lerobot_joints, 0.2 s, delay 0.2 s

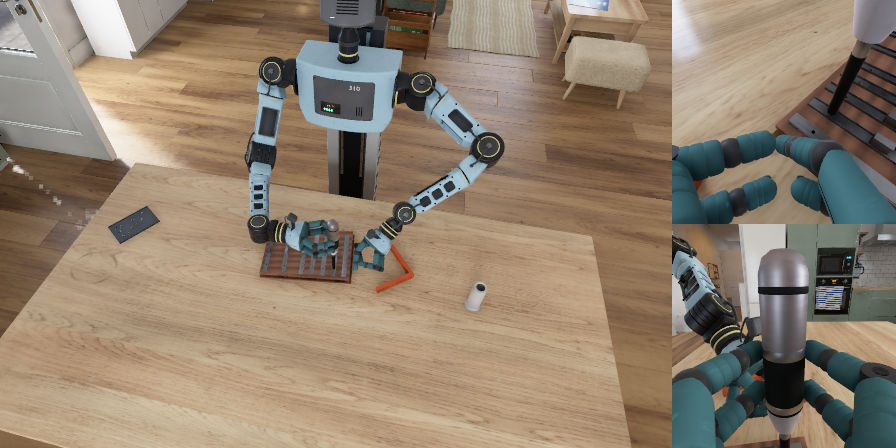R joints 37 6 -27 60 111 -71 1, 542 62 169, -2 100 1, 100 2 0, 25, tips 18 -21 131, 19 21 130, -19 21 130, -19 -21 130. L joints 62 60 -97 108 18 -17 145, 534 140 49, 64 -51 -58, -63 -78 0, 0, tips 1 0 132, 19 -13 105, -19 -13 106, -19 13 106. Torso joints 661. Base. Camera 1277 254 1166, -62 -15 -77, -23 97 -1
{"right_j1.pos": 36.6, "right_j2.pos": 6.4, "right_j3.pos": -27.4, "right_j4.pos": 60.5, "right_j5.pos": 110.9, "right_j6.pos": -70.7, "right_j7.pos": 1.4, "right_grip.pos": 23, "right_thumb_x.pos": 18.4, "right_thumb_y.pos": -20.9, "right_thumb_z.pos": 130.6, "right_index_x.pos": 18.6, "right_index_y.pos": 20.8, "right_index_z.pos": 130.1, "right_middle_x.pos": -18.6, "right_middle_y.pos": 20.8, "right_middle_z.pos": 130.3, "right_ring_x.pos": -18.6, "right_ring_y.pos": -20.9, "right_ring_z.pos": 130.1, "left_j1.pos": 62.4, "left_j2.pos": 60.0, "left_j3.pos": -97.0, "left_j4.pos": 108.3, "left_j5.pos": 18.1, "left_j6.pos": -17.4, "left_j7.pos": 145.0, "left_grip.pos": 0, "left_thumb_x.pos": 1.4, "left_thumb_y.pos": -0.1, "left_thumb_z.pos": 132.0, "left_index_x.pos": 18.6, "left_index_y.pos": -12.8, "left_index_z.pos": 105.3, "left_middle_x.pos": -18.6, "left_middle_y.pos": -12.6, "left_middle_z.pos": 105.8, "left_ring_x.pos": -18.6, "left_ring_y.pos": 12.7, "left_ring_z.pos": 105.9, "t1.pos": 661.1, "forward.pos": 0.0, "left.pos": 0.0, "turn_left.pos": 0.0}

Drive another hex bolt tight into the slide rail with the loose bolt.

{"right_j1.pos": 36.5, "right_j2.pos": 6.2, "right_j3.pos": -27.4, "right_j4.pos": 59.9, "right_j5.pos": 110.9, "right_j6.pos": -70.8, "right_j7.pos": 0.8, "right_grip.pos": 9, "right_thumb_x.pos": 18.4, "right_thumb_y.pos": -1.0, "right_thumb_z.pos": 122.7, "right_index_x.pos": 19.6, "right_index_y.pos": -11.2, "right_index_z.pos": 114.1, "right_middle_x.pos": -17.6, "right_middle_y.pos": -11.0, "right_middle_z.pos": 114.3, "right_ring_x.pos": -17.6, "right_ring_y.pos": 10.3, "right_ring_z.pos": 115.1, "left_j1.pos": 62.4, "left_j2.pos": 60.0, "left_j3.pos": -97.0, "left_j4.pos": 108.3, "left_j5.pos": 18.1, "left_j6.pos": -17.4, "left_j7.pos": 145.0, "left_grip.pos": 0, "left_thumb_x.pos": 0.3, "left_thumb_y.pos": 0.3, "left_thumb_z.pos": 132.1, "left_index_x.pos": 18.6, "left_index_y.pos": -12.9, "left_index_z.pos": 105.2, "left_middle_x.pos": -18.6, "left_middle_y.pos": -12.7, "left_middle_z.pos": 105.8, "left_ring_x.pos": -18.6, "left_ring_y.pos": 12.9, "left_ring_z.pos": 105.9, "t1.pos": 661.2, "forward.pos": 0.0, "left.pos": 0.1, "turn_left.pos": 0.0}
